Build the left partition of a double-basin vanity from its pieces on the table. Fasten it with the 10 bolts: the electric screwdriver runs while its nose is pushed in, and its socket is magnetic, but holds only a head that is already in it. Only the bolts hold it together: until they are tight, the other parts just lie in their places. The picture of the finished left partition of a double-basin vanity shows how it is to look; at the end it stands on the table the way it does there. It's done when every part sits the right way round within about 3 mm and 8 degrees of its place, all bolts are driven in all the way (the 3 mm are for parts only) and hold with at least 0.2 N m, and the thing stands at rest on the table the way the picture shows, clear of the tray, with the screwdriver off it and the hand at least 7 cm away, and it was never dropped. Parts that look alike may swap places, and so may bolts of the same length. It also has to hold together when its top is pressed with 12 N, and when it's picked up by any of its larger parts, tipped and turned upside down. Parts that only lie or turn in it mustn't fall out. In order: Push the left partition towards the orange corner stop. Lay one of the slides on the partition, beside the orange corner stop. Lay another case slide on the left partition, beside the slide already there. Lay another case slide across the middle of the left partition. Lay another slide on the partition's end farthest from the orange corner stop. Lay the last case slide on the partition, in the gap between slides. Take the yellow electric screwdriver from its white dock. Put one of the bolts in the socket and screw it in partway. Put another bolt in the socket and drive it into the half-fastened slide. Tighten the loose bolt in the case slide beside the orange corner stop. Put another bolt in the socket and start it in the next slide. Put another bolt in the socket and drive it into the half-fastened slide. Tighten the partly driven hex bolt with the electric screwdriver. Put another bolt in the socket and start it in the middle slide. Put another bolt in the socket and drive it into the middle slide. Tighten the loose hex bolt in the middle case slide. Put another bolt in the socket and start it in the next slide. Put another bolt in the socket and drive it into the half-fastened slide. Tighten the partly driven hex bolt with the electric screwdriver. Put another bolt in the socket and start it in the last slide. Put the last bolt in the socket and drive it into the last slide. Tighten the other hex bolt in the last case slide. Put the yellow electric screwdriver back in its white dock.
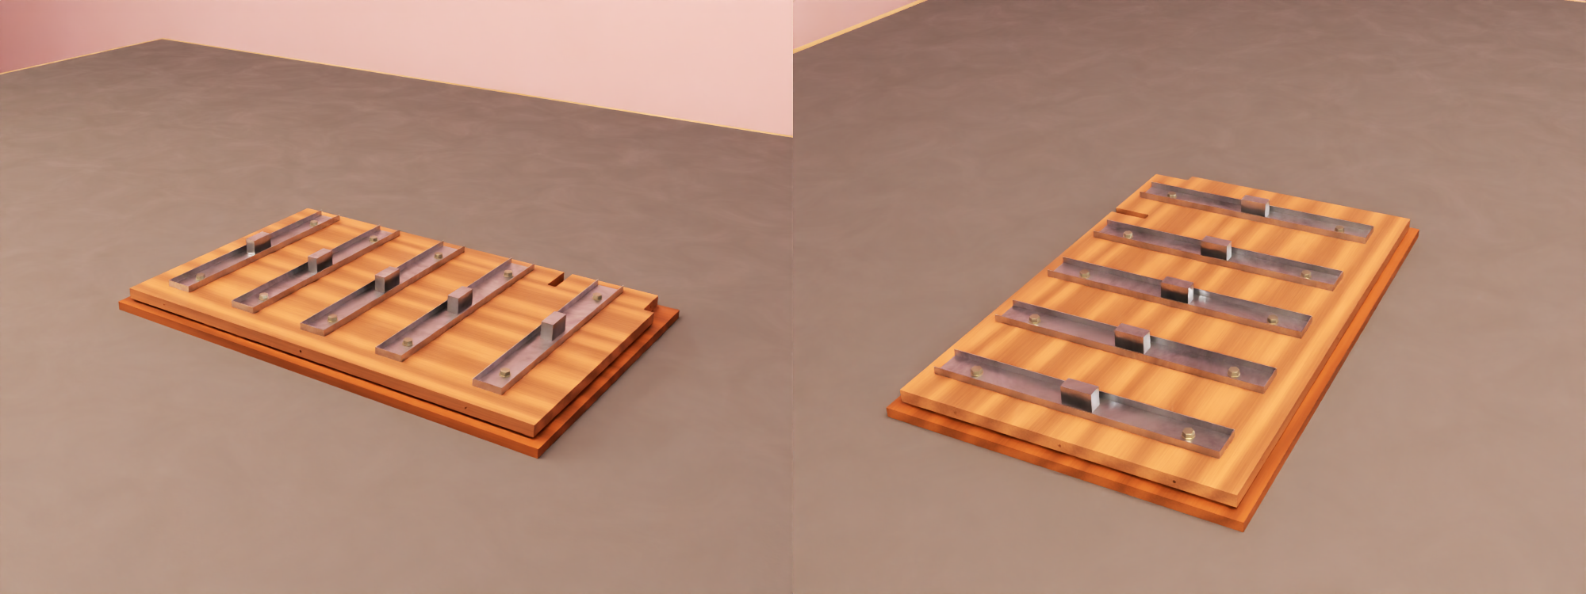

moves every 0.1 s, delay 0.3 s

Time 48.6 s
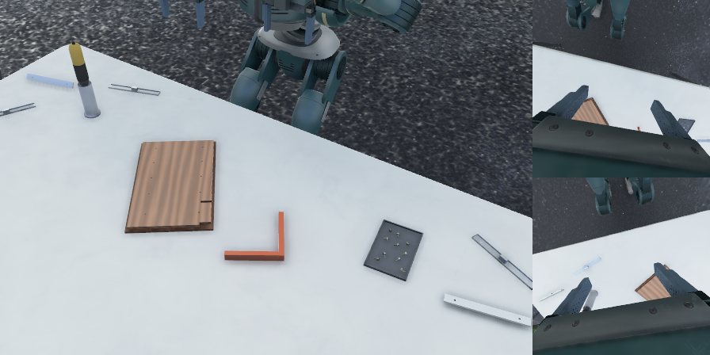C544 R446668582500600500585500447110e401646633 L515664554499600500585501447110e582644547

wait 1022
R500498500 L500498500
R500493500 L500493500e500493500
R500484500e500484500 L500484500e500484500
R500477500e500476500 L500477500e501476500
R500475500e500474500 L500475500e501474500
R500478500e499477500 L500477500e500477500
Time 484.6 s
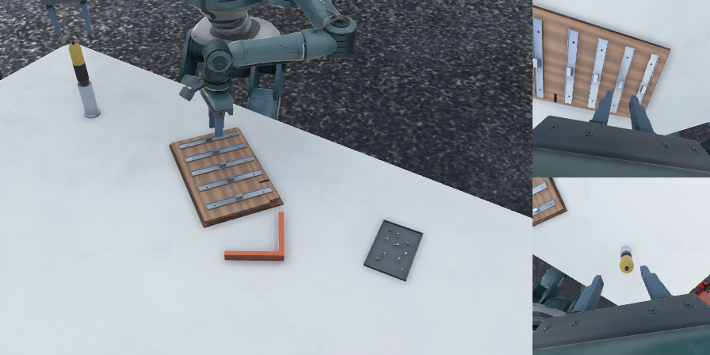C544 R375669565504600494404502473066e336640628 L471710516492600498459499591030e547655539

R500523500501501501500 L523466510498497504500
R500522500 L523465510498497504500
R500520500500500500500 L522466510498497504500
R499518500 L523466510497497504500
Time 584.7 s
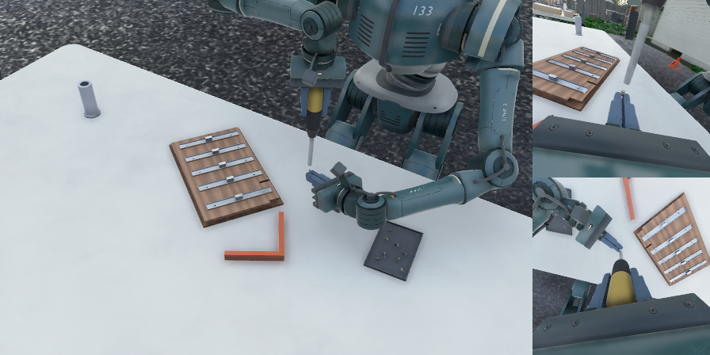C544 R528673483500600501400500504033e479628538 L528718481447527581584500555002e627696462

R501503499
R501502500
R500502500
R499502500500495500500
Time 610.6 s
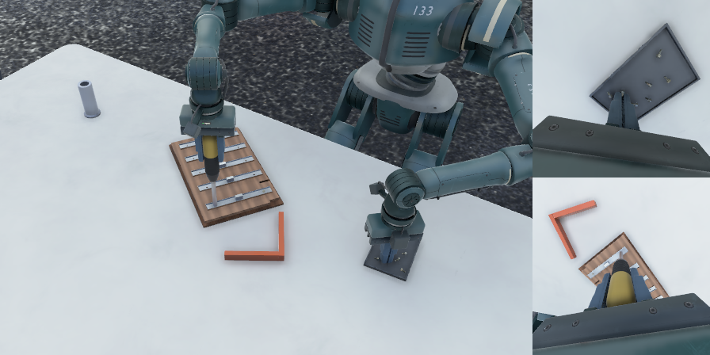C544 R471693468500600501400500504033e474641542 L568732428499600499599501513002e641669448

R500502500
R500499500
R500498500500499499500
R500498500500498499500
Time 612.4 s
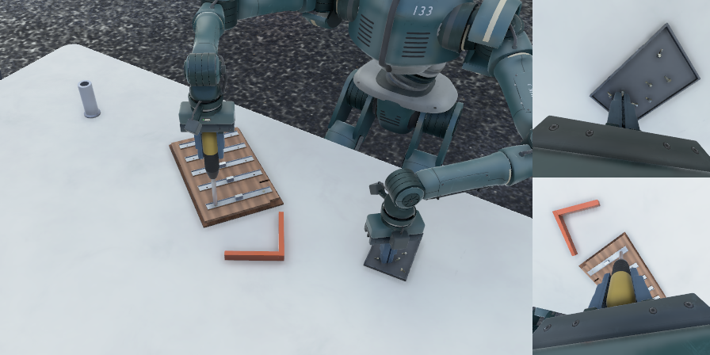C544 R471691468500600501400500499033e474641542 L568732428499600499599501513002e641669448

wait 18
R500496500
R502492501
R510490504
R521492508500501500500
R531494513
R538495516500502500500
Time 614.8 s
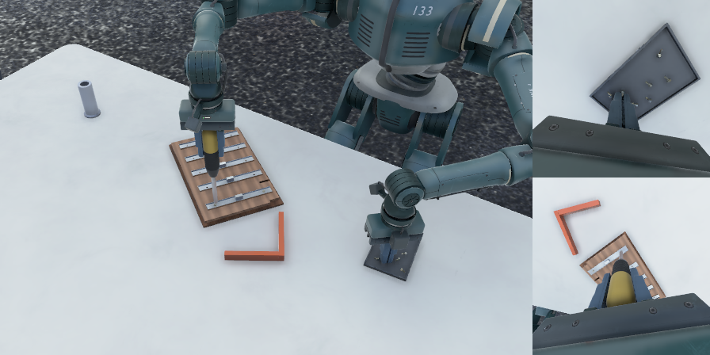C544 R472689468500600501400500499033e474640542 L568732428499600499599501513002e641669448

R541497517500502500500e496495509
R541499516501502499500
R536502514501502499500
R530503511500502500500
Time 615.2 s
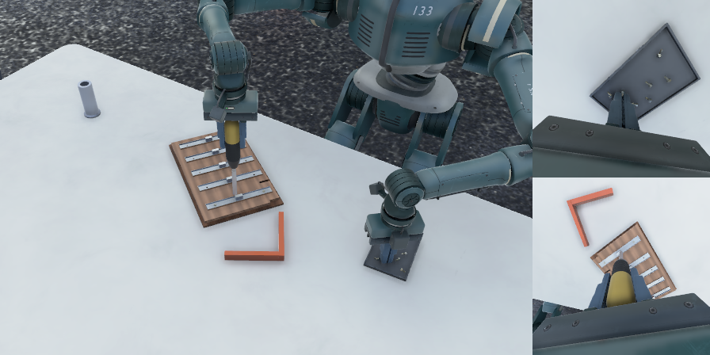C544 R485687474500600500400500501033e472639546 L568732428499600499599501513002e641669448

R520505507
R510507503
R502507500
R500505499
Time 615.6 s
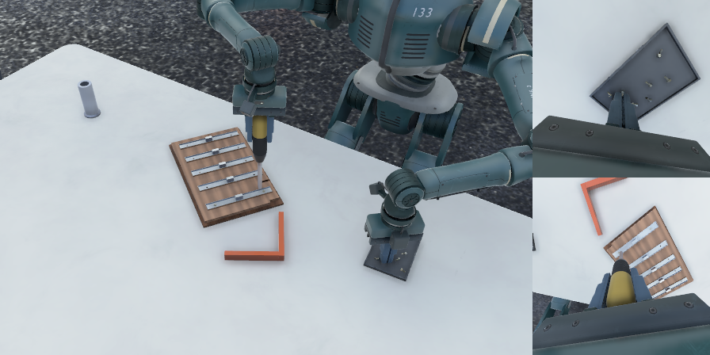C544 R499688479500600501400500504033e471638548 L568732428499600499599501513002e641670448

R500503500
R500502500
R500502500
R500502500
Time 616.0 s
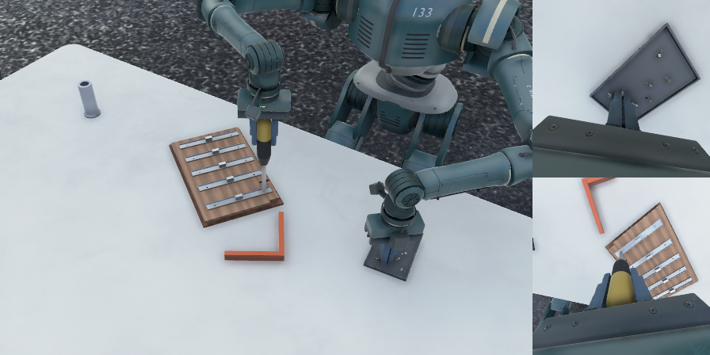C544 R500691479500600501400500504033e471639548 L568732428499600499599501513002e641670448

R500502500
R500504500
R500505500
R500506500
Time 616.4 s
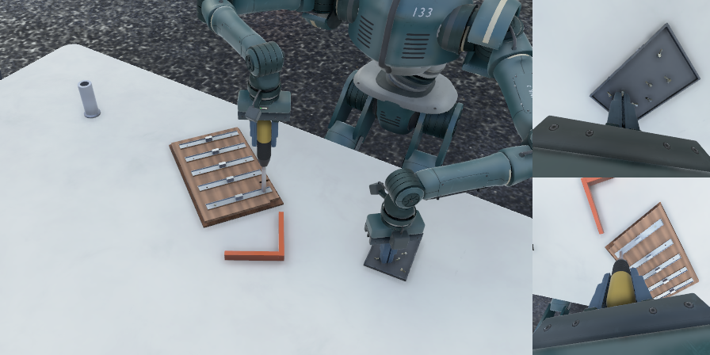C544 R500692479500600501400500504033e471640548 L568732428499600499599501513002e641670448

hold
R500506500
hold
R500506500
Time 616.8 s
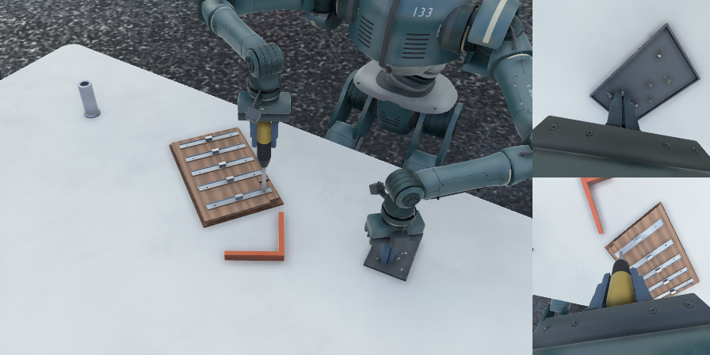C544 R500692479500600501400500504033e471640548 L568732428499600499599501513002e641670448

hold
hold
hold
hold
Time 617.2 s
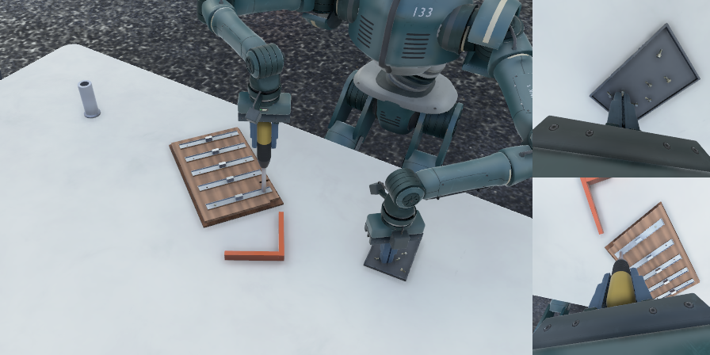C544 R500693479500600501400500504033e471640548 L568732428499600499599501513002e641670448

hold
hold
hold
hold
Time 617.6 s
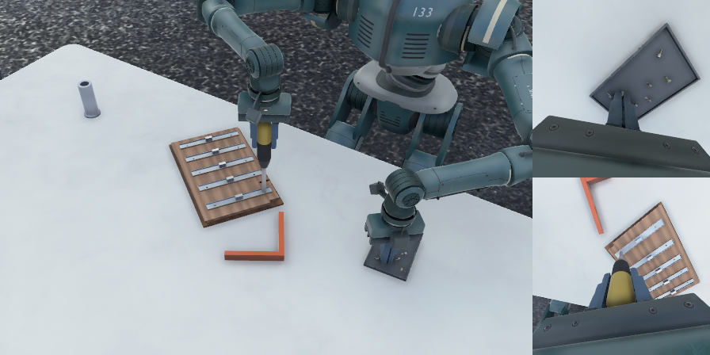C544 R500693479500600501400500504033e471640547 L568732428499600499599501513002e641670448

hold
hold
R500504500500501499500
hold
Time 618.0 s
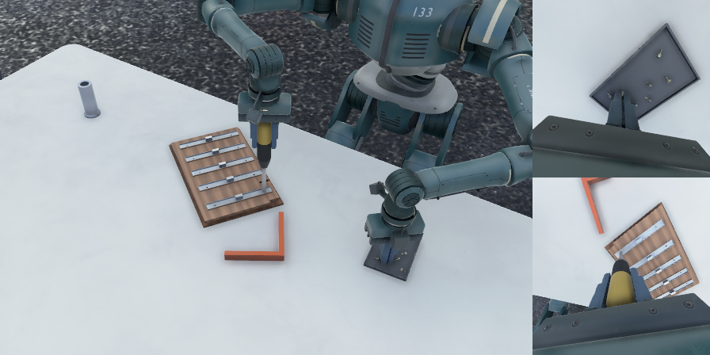C544 R500693479500600501400500503033e471640547 L568732428499600499599501513002e641670448

hold
hold
hold
hold
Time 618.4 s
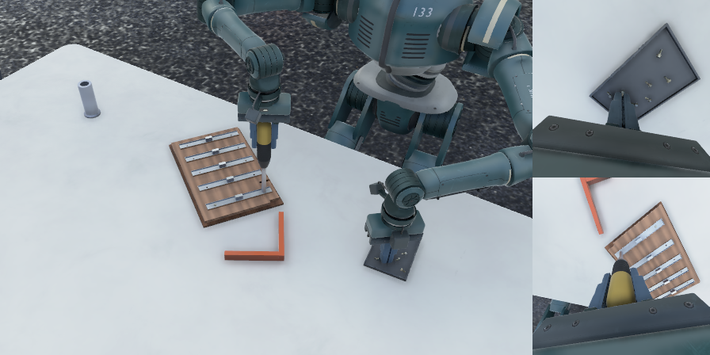C544 R500693479500600501400500504033e471640548 L568732428499600499599501513002e641670448

R501502500
R501499500
R501498500500499499500
R500498500500498499500
R500498501500497499500
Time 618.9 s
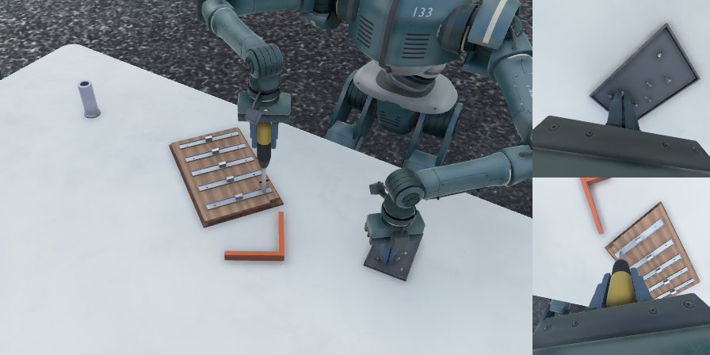C544 R500693479500600501400500504033e471640548 L568732428499600499599501513002e641670448

R501498501500497499500
R501497501500498500500
R501496500501498500500
R501495500
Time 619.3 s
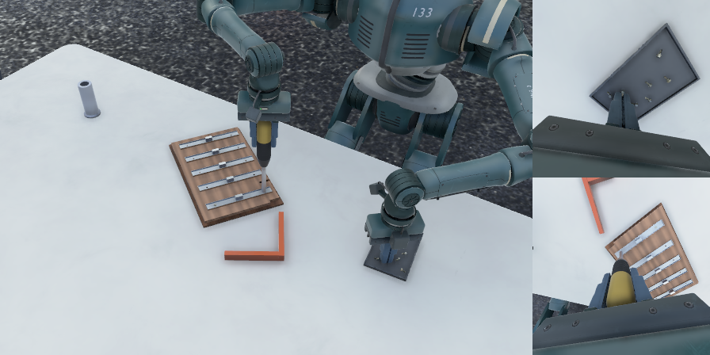C544 R500692479500600501400500502033e471640548 L568732428499600499599501513002e641670448

R500495500
hold
hold
hold
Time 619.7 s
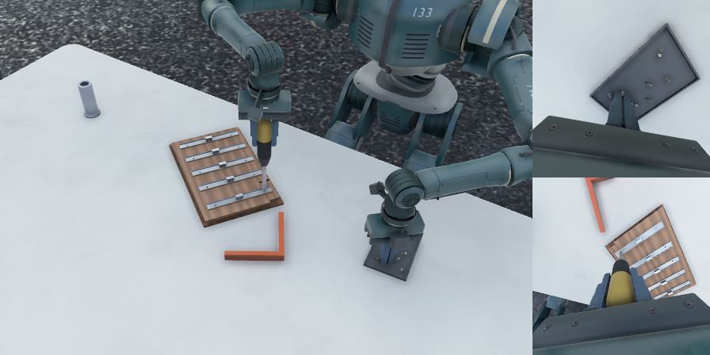C544 R501691479500600501400500499033e471640548 L568732428499600499599501513002e641670448

hold
hold
hold
hold
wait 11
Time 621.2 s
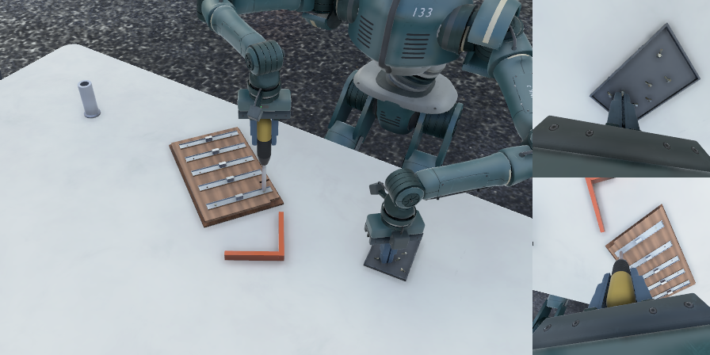C544 R500691479500600501400500499033e471639548 L568732428499600499599501513002e641670448

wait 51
R500497500 L500498500
R500495500 L500493501
R501490500 L497485505503498502500
R501484500 L492479511507497504500
R505480500 L484480522514495508500
R511479501 L475485533521492512500
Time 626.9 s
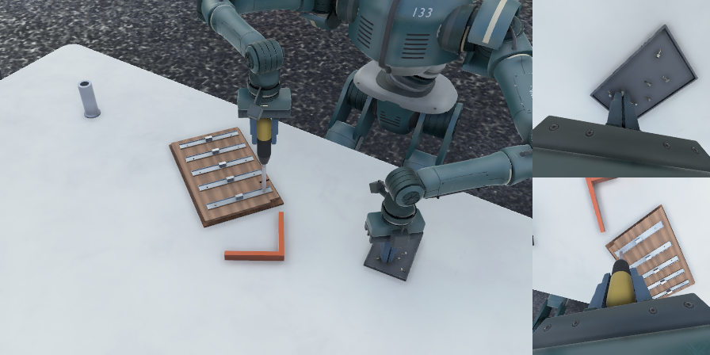C544 R500690479500600502400500499033e471639548 L568731428499600500599501514002e641669448

R518480502500501500500 L471491540527490513500
R522482502 L469493541529490513500
R524485502500501500500 L469494541529491513500
R524487502500501500500 L470494540529491513500
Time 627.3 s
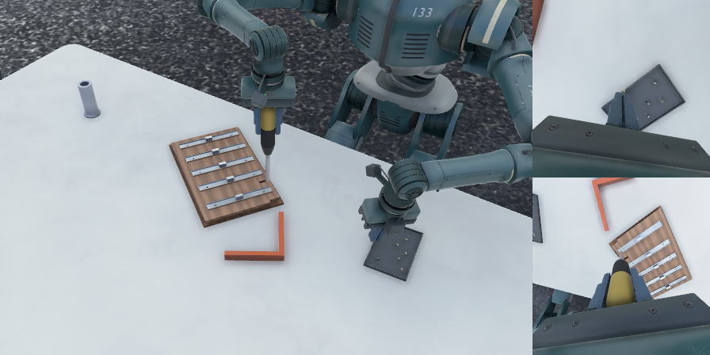C544 R503682480500600501400500499033e472636547 L560723439485596522597510524002e641670448

R524487503500502500500 L471493540530492512500
R525487504 L471491538531492511500
R525489505500501500500 L470491538531493510500
R525490504500501499500 L469491538530495509500
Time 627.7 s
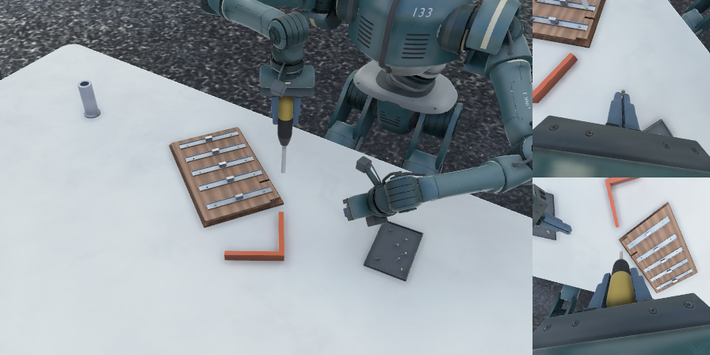C544 R513676481500600501400500501033e474633544 L548721456464575555590513542002e638678451

R523493503500502499500 L472493536525496507500
R520496503 L477495532519498505500
R513500502 L483498524511499503500
R505503500 L489499515
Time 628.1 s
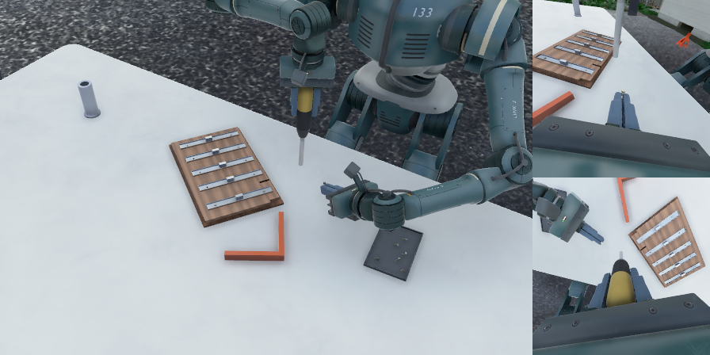C544 R523672482500600501400500503033e477630540 L535718472450540577585504553002e633690457

R501504500 L494500507
L498500503
hold
hold
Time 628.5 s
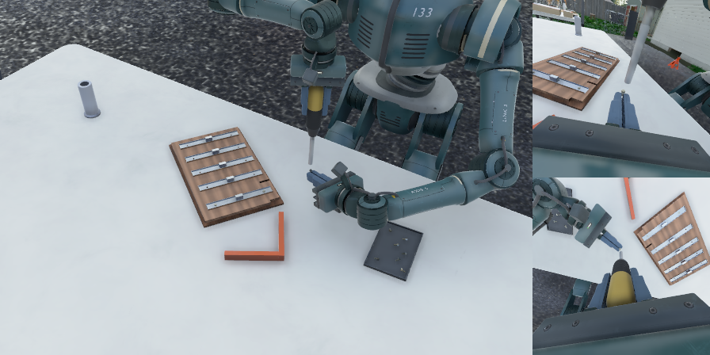C544 R528673483501600502400501504033e479629538 L529717480447527581584500555002e628696462

hold
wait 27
R500499498
R499500497
R500502497
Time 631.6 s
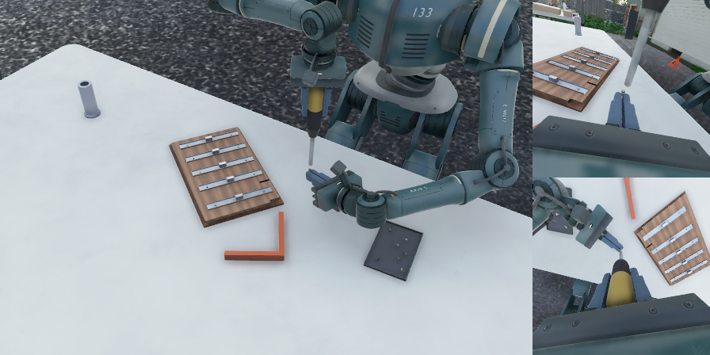C544 R528673483501600501400501504033e479629538 L528717481448527581584500555002e628696462

R500503498
R501503499
R500503499
R500503500
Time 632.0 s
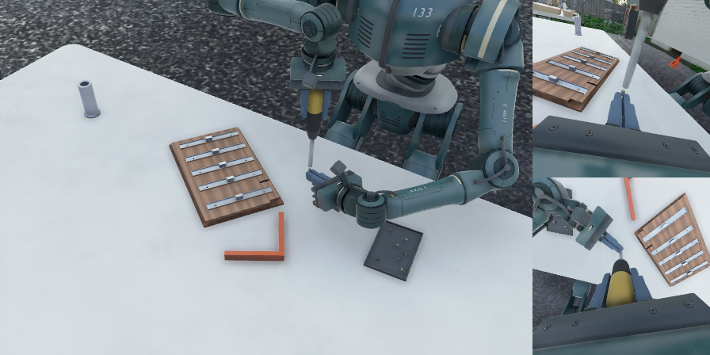C544 R528674482501600502400501504033e479630538 L528717481448527581584500555002e628696462

R499502500500498500500
R499501500500490500500e500498500
R500500499500478500500
R500500499500463501500 L500499500
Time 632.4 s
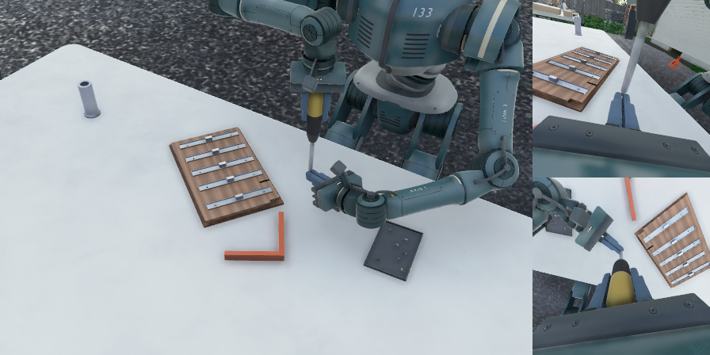C544 R528675482501600501400501504033e479630537 L528717481447527581584500555002e628696462

R500500500499451500500
R499500500499445500500
R500500500500444500500
R500500500500444500500
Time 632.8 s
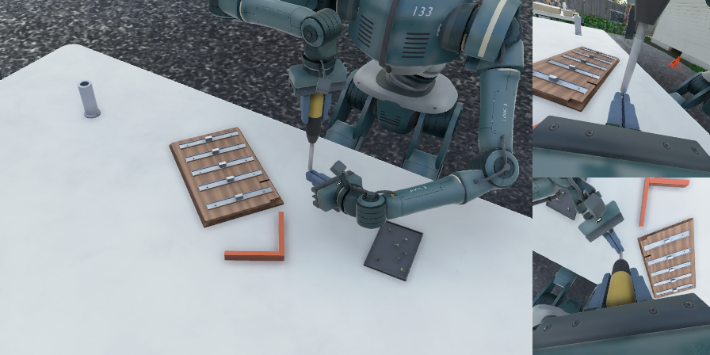C544 R528676481500600502406500465033e480631537 L528717481448528581584500555002e628696462

R500500500500456500500
R500500500500494500500
R500500500500530500500
R500501500500546500500e500493502
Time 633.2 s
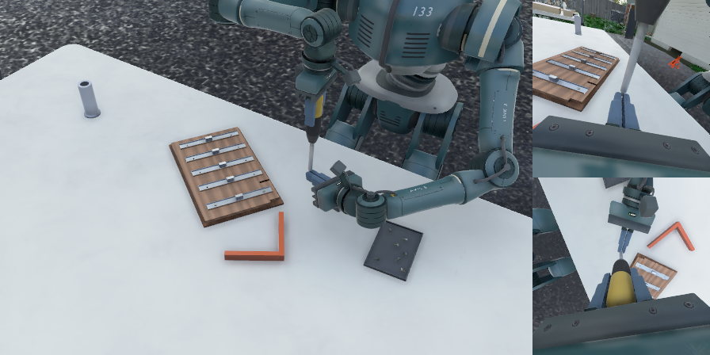C544 R528676481500600501459501409033e479634536 L528717481448528581584500555002e628696462

R500501501500548500500
R500500501500548500500
R501500501500548500500
R501500501500546500500
